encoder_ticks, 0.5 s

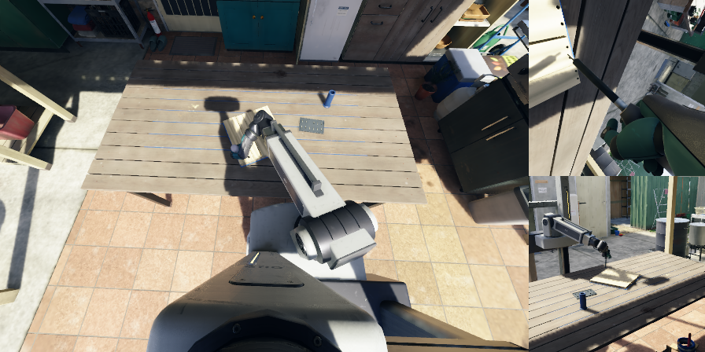R joints -23 72 44 53 -94 147, 413 355 132, -1 93 -37, -89 -17 -41, 0, tips 36 63 103, 19 31 74, 5 29 74, -8 26 69, -20 27 71. Torso joints 690. Base. Camera 10 174 884, 36 1 -93, 3 -100 0
1790,2863,44,2656,973,3726,0,36,63,103,19,31,74,5,29,74,-8,26,69,-20,27,71,690,0,0,2048

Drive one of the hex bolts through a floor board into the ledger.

1804,2860,41,2649,965,3717,0,34,65,102,20,30,69,5,29,73,-9,29,55,-17,26,48,690,0,0,2048
